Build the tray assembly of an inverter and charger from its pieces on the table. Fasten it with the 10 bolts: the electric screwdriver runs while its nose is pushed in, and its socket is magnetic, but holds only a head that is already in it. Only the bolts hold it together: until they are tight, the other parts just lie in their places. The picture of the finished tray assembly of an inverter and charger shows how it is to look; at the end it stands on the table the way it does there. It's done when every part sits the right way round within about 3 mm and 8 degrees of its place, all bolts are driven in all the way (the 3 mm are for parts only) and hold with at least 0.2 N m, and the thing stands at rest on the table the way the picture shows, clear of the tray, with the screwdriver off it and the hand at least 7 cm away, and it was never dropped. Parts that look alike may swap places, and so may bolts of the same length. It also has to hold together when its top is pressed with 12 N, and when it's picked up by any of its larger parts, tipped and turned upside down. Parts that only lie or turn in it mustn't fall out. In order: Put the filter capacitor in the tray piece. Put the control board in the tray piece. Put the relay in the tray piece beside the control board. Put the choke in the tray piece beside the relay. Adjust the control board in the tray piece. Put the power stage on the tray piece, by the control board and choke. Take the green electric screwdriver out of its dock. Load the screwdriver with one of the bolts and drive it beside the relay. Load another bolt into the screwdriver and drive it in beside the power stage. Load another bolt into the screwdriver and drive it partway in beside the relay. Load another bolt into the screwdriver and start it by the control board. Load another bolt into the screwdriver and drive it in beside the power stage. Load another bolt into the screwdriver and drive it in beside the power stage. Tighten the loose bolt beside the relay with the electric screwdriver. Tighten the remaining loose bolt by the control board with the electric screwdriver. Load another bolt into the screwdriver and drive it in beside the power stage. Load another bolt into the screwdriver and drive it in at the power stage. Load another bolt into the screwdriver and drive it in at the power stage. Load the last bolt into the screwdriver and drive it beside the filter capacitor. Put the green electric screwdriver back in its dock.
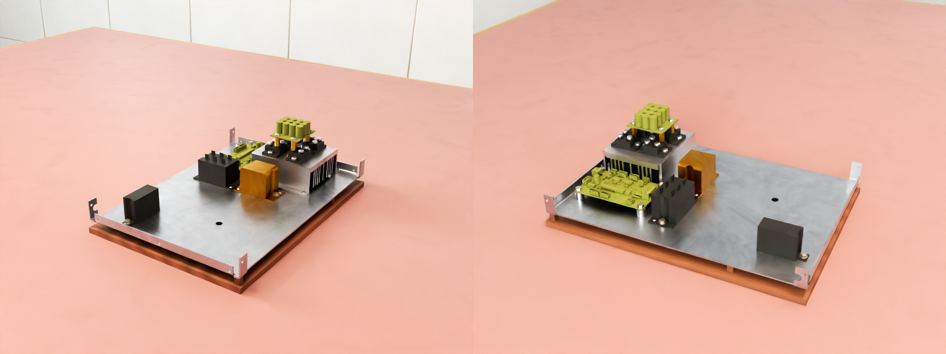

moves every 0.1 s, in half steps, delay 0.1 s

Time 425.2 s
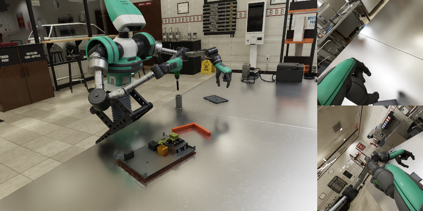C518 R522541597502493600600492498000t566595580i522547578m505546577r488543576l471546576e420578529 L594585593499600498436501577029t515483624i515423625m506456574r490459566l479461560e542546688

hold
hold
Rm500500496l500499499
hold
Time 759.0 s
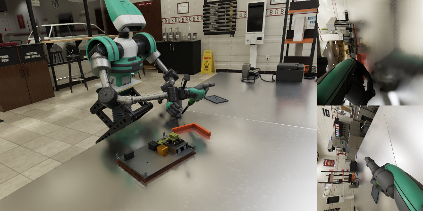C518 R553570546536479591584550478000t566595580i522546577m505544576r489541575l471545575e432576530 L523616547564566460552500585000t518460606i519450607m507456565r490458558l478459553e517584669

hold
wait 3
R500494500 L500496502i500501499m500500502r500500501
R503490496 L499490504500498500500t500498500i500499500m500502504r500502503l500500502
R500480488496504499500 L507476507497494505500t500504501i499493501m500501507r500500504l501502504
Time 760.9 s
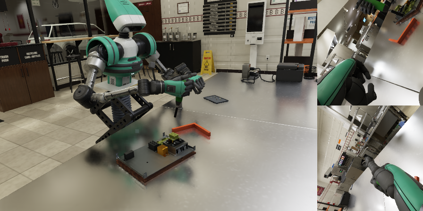C518 R529554505570494571571515431000t566595580i522546577m505544576r489541575l471545575e401572524 L558590575542587474470540587004t517467606i518439608m507457574r490460566l479461559e513586686

R441496419478530485500 L562492568489442533500t500501500
R445500428478528485500 L559498571492440531500
R451502439480526486500 L556506577494438529500t500501500i499499500
R464504458484522489500 L551518582498438528500
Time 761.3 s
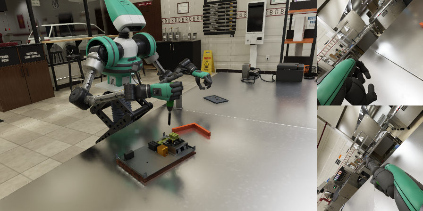C518 R516554487584495554554495416000t566595580i522546577m505544576r489541575l471545575e396577530 L571590592527595483425532557005t517468606i518438608m507457574r490460566l479461559e508589685

R477504475489516492500 L546526585500440529500
R490502488495508495500 L542534586501440527500
L538540585503440523500e491504494
L530546586506440522500
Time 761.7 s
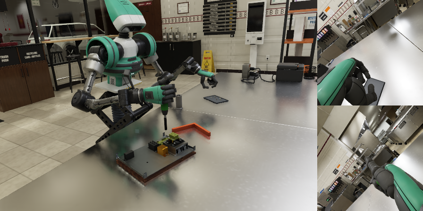C518 R513554483588494548547488412000t566595580i522546577m505544576r489541575l471545575e397581534 L578595608516598490405518524006t517468606i518438608m507457574r490460566l479461559e506591683

R500498502 L525548587506442520500
L521548580507448518500
L517544567509456516500
L510534549508468512500
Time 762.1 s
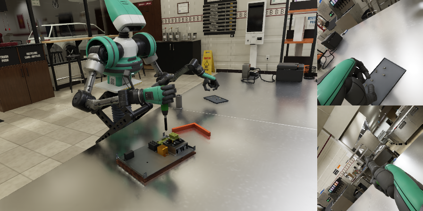C518 R513554483588494548547488412000t566595580i522546577m505544576r489541575l471545575e397581534 L583606627503600498402503483006t517468606i518438608m507457574r490460566l479461559e504592682

L506522532505478507500
L500512518504488503500
hold
hold
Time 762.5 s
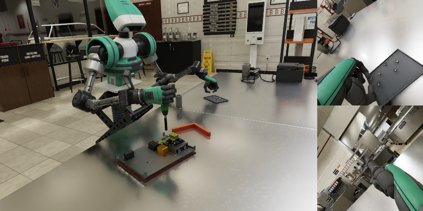C518 R513554483588494548547489413000t566595580i522546577m505544576r489541575l471545575e397581534 L584609631500600500404500472006t517468606i518438608m507457574r490460566l479461559e503592682

hold
hold
R500498502498500502500
hold
hold
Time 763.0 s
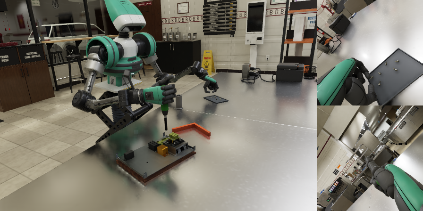C518 R513554483588494548547488413000t566595580i522546577m505544576r489541575l471545575e397581534 L584609631500600500404500472006t517468606i518438608m507457574r490460566l479461559e503592681

hold
hold
hold
hold
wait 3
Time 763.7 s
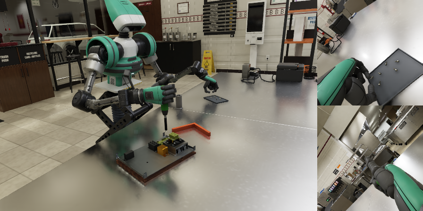C518 R513554483588494548547488413000t566595580i522546577m505544576r489541575l471545575e397581534 L584609631500600500404500472006t517468606i518438608m507457574r490460566l479461559e503592682

hold
hold
hold
hold
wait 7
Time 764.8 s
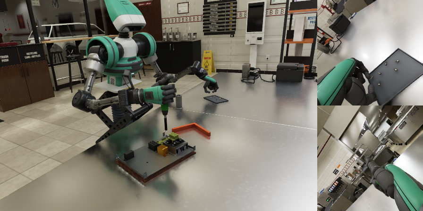C518 R513554483588494548547488413000t566595580i522546577m505544576r489541575l471545575e397581534 L584609631500600500404500472006t517468606i518438608m507457574r490460566l479461559e503592681

hold
hold
hold
hold
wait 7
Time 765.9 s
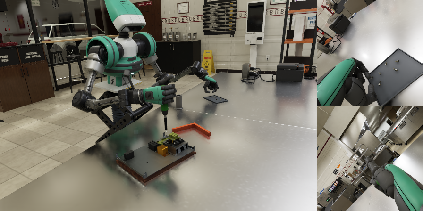C518 R513554483588494548547488413000t566595580i522546577m505544576r489541575l471545575e397581534 L584609631500600500404500472006t517468606i518438608m507457574r490460566l479461559e503592681

hold
hold
hold
hold
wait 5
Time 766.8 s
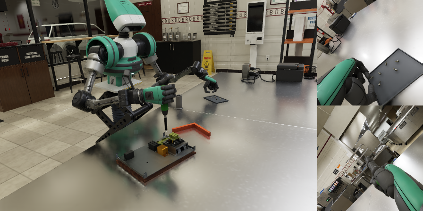C518 R513554483588494548547488413000t566595580i522546577m505544576r489541575l471545575e397581534 L584609631500600500404500472006t517468606i518438608m507457574r490460566l479461559e503592681

hold
hold
hold
hold
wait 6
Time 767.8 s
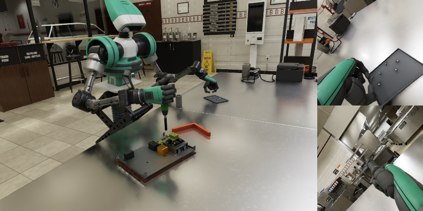C518 R513554483588494548547488413000t566595580i522546577m505544576r489541575l471545575e397581534 L584609631500600500404500472006t517468606i518438608m507457574r490460566l479461559e503592681

hold
hold
hold
hold
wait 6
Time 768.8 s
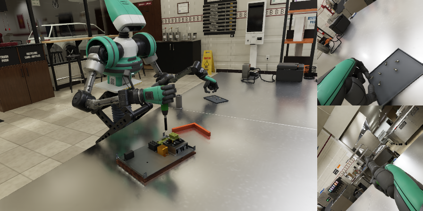C518 R513554483588494548547488413000t566595580i522546577m505544576r489541575l471545575e397581534 L584609631500600500404500472006t517468606i518438608m507457574r490460566l479461559e503592681

hold
hold
hold
hold
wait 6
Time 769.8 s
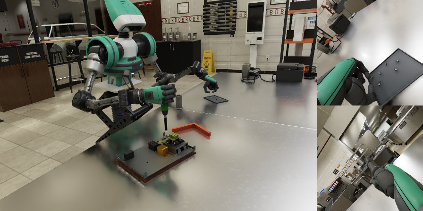C518 R513554483588494548547488413000t566595580i522546577m505544576r489541575l471545575e397581534 L584609631500600500404500472006t517468606i518438608m507457574r490460566l479461559e503592681

hold
hold
hold
hold
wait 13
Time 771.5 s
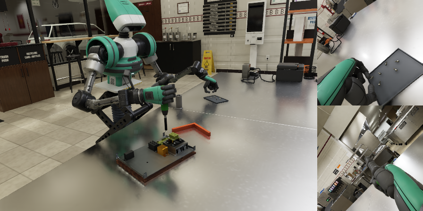C518 R513554483588494548547488413000t566595580i522546577m505544576r489541575l471545575e397581534 L584609631500600500404500472006t517468606i518438608m507457574r490460566l479461559e503592681

hold
hold
hold
hold
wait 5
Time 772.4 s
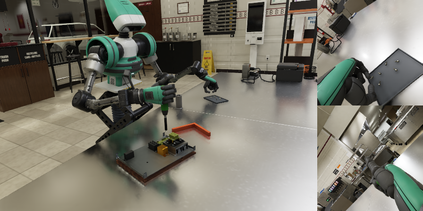C518 R513554483588494548547488413000t566595580i522546577m505544576r489541575l471545575e397581534 L584609631500600500404500472006t517468606i518438608m507457574r490460566l479461559e503592681

hold
hold
hold
hold
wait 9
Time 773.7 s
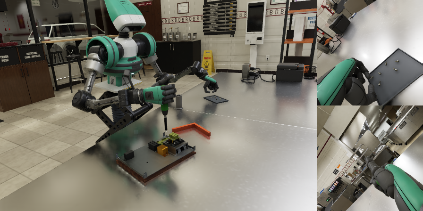C518 R513554483588494548547488413000t566595580i522546577m505544576r489541575l471545575e397581534 L584609631500600500404500472006t517468606i518438608m507457574r490460566l479461559e503592681

hold
hold
hold
hold
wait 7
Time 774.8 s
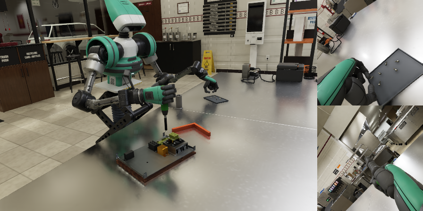C518 R513554483588494548547488413000t566595580i522546577m505544576r489541575l471545575e397581534 L584609631500600500404500472006t517468606i518438608m507457574r490460566l479461559e503592681

hold
hold
hold
hold
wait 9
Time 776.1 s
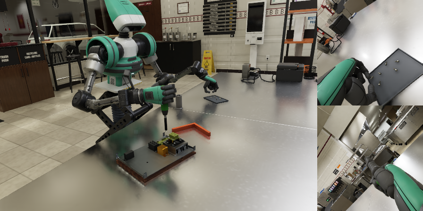C518 R513554483588494548547488413000t566595580i522546577m505544576r489541575l471545575e397581534 L584609631500600500404500472006t517468606i518438608m507457574r490460566l479461559e503592681

hold
hold
hold
hold
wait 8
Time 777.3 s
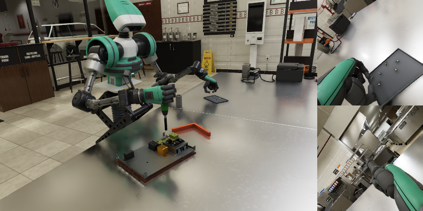C518 R513554483588494548547488413000t566595580i522546577m505544576r489541575l471545575e397581534 L584609631500600500404500472006t517468606i518438608m507457574r490460566l479461559e503592681

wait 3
R500502502
R502508502
R501510504e498502502
R503510505
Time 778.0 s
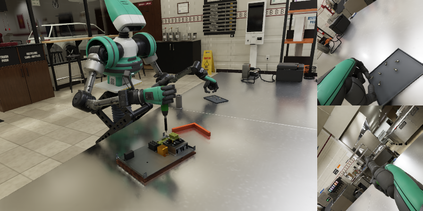C518 R514556484588494548547488413000t566595580i522546577m505544576r489541575l471545575e397581535 L584609631500600500404500472006t517468606i518438608m507457574r490460566l479461559e503592682

R503510505
R501510504
R501508504
R501510504
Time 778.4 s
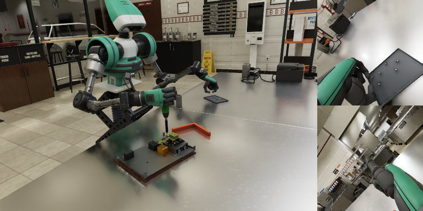C518 R514558484588494548547488413000t566595580i522546577m505544576r489541575l471545575e398582536 L584609631500600500404500472006t517468606i518438608m507457574r490460566l479461559e503592681

R503510505
R501510504
R501508504
R500508502
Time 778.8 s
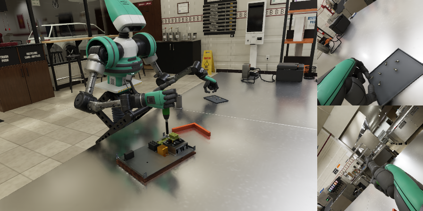C518 R515560485588494548547488413000t566595580i522546577m505544576r489541575l471545575e398584537 L584609631500600500404500472006t517468606i518438608m507457574r490460566l479461559e503592681

R500508502
R500506500
R500504502
R502502502
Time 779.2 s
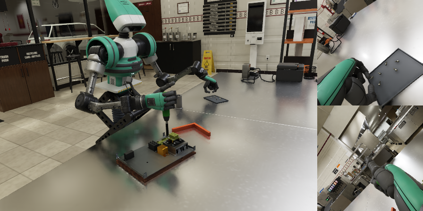C518 R515562485588494548547488413000t566595580i522546577m505544576r489541575l471545575e399584538 L584609631500600500404500472006t517468606i518438608m507457574r490460566l479461559e503592681

R500502502
R500502502
R500502500
R500498500
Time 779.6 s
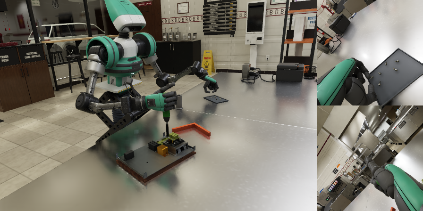C518 R515563486588494548547488413000t566595580i522546577m505544576r489541575l471545575e399585539 L584609631500600500404500472006t517468606i518438608m507457574r490460566l479461559e503592681

hold
hold
hold
hold
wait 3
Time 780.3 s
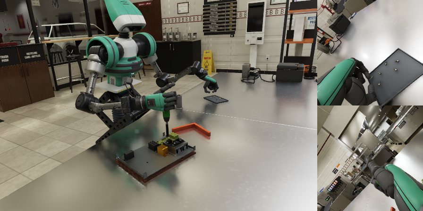C518 R515563485588494548547488413000t566595580i522546577m505544576r489541575l471545575e399585538 L584609631500600500404500472006t517468606i518438608m507457574r490460566l479461559e503592681

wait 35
R500496500
R500492500
hold
R502496502
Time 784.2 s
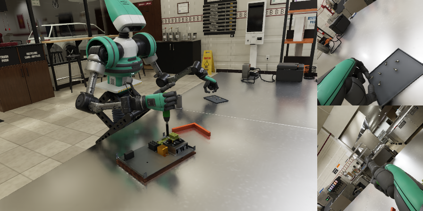C518 R515562485588494548547488413000t566595580i522546577m505544576r489541575l471545575e399584538 L584609631500600500404500472006t517468606i518438608m507457574r490460566l479461559e503592681

hold
R500500502
hold
R500502500
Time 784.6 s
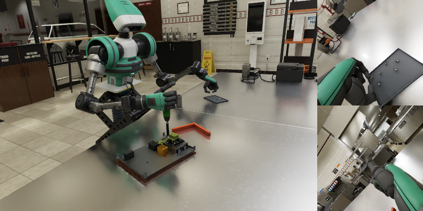C518 R515562486588494548547488413000t566595580i522546577m505544576r489541575l471545575e399584538 L584609631500600500404500472006t517468606i518438608m507457574r490460566l479461559e503592681

R500502500
R500502500
R500502500
hold
R500498500
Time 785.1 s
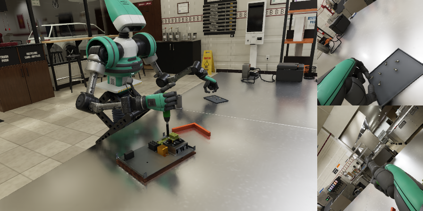C518 R515563486588495548547488413000t566595580i522546577m505544576r489541575l471545575e399585538 L584609632500600500404500472006t517468606i518438608m507457574r490460566l479461559e503592681

hold
hold
hold
hold
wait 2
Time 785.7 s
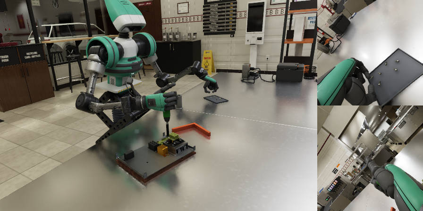C518 R515563485588494548547488413000t566595580i522546577m505544576r489541575l471545575e399585538 L584609631500600500404500472006t517468606i518438608m507457574r490460566l479461559e503592681

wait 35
R500494500
hold
R500494502
R497498504
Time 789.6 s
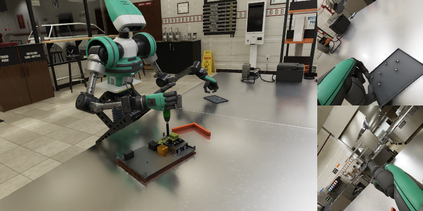C518 R515562485588494548547488413000t566595580i522546577m505544576r489541575l471545575e399584538 L584609631500600500404500472006t517468606i518438608m507457574r490460566l479461559e503592681

hold
R500500502
R500502500
R500504500
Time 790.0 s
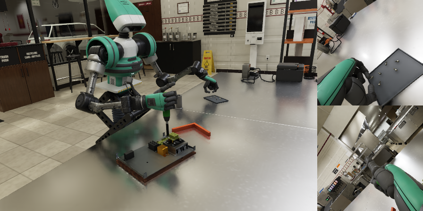C518 R515563486588494548547488413000t566595580i522546577m505544576r489541575l471545575e399585539 L584609631500600500404500472006t517468606i518438608m507457574r490460566l479461559e503592681

hold
R500498500
R500498500
hold
hold
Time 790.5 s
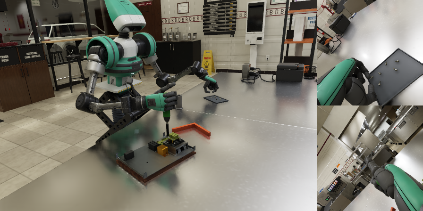C518 R515563485588494548547488413000t566595580i522546577m505544576r489541575l471545575e399585538 L584609631500600500404500472006t517468606i518438608m507457574r490460566l479461559e503592681

hold
hold
hold
hold
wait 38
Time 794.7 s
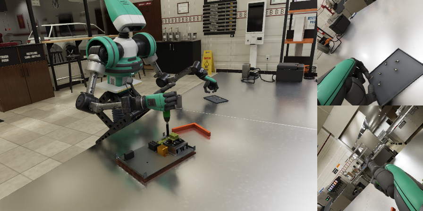C518 R515563485588494548547488413000t566595580i522546577m505544576r489541575l471545575e399585539 L584609631500600500404500472006t517468606i518438608m507457574r490460566l479461559e503592681

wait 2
R500496502
R500494500
R500494502
hold
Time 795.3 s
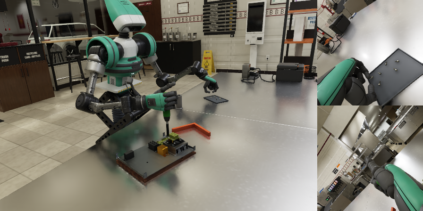C518 R515562486588494548547488413000t566595580i522546577m505544576r489541575l471545575e399584538 L584609631500600500404500472006t517468606i518438608m507457574r490460566l479461559e503592681

hold
R498500502
hold
R500502500
R500502500
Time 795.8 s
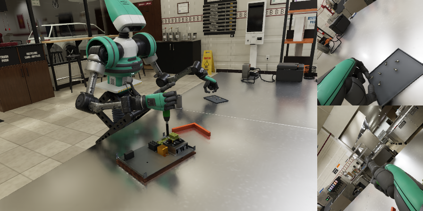C518 R515562486588494548547488413000t566595580i522546577m505544576r489541575l471545575e399585539 L584609631500600500404500472006t517468606i518438608m507457574r490460566l479461559e503592681

R500502500
R500502500
R500498500
hold
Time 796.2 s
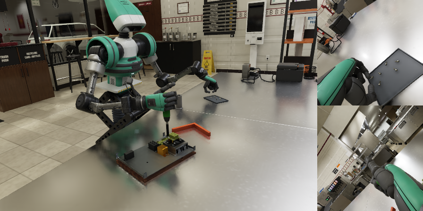C518 R515563486588495548547488413000t566595580i522546577m505544576r489541575l471545575e399585539 L584609631500600500404500472006t517468606i518438608m507457574r490460566l479461559e503592681

hold
hold
hold
hold
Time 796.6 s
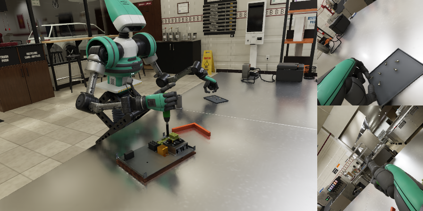C518 R515563486588494548547488413000t566595580i522546577m505544576r489541575l471545575e399585539 L584609631500600500404500472006t517468606i518438608m507457574r490460566l479461559e503592681

hold
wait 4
R500500500
R500500500502502502500
R500502500
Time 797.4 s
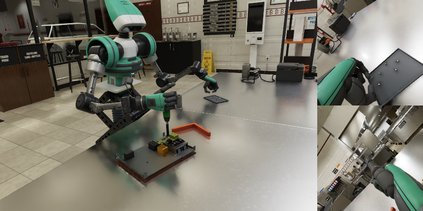C518 R515563485588494548547488413000t566595580i522546577m505544576r489541575l471545575e399585539 L584609631500600500404500472006t517468606i518438608m507457574r490460566l479461559e503592681

R500502502500500500500
R500502500
R500502500
R500502500
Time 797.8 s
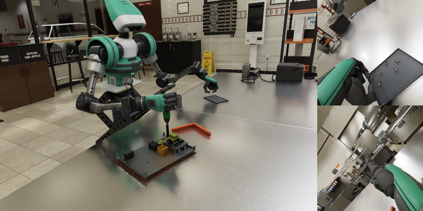C518 R515564485588494547547489412000t566595580i522546577m505544576r489541575l471545575e400585539 L584609631500600500404500472006t517468606i518438608m507457574r490460566l479461559e503592681

R500504500
R500498500
hold
hold
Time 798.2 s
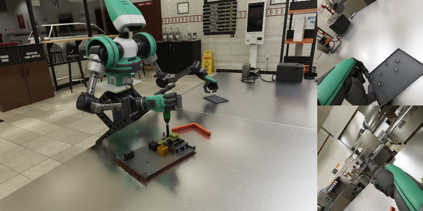C518 R515564485588494547547489412000t566595580i522546577m505544576r489541575l471545575e400585539 L584609631500600500404500472006t517468606i518438608m507457574r490460566l479461559e503592681

hold
hold
hold
hold
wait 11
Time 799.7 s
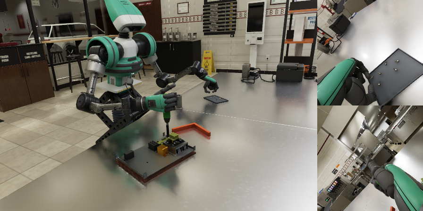C518 R515564485588494547547489412000t566595580i522546577m505544576r489541575l471545575e400585539 L584609631500600500404500472006t517468606i518438608m507457574r490460566l479461559e503592681

hold
hold
hold
hold
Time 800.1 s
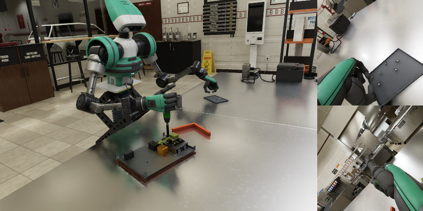C518 R515564485588494547547489412000t566595580i522546577m505544576r489541575l471545575e400585539 L584609631500600500404500472006t517468606i518438608m507457574r490460566l479461559e503592681

hold
hold
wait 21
R500494502
R500492502
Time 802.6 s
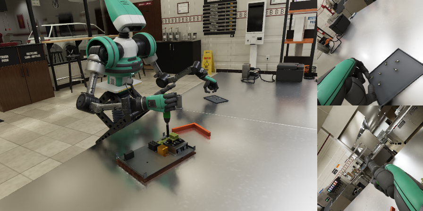C518 R515563485588494547547489412000t566595580i522546577m505544576r489541575l471545575e400585539 L584609631500600500404500472006t517468606i518438608m507457574r490460566l479461559e503592681

R498494502
hold
R498500502
hold
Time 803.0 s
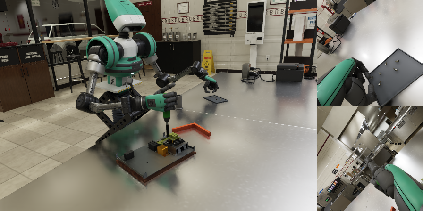C518 R515563486588494547547489412000t566595580i522546577m505544576r489541575l471545575e399585539 L584609631500600500404500472006t517468606i518438608m507457574r490460566l479461559e503592681

R498502502
R498502502
R500504502
R500502500
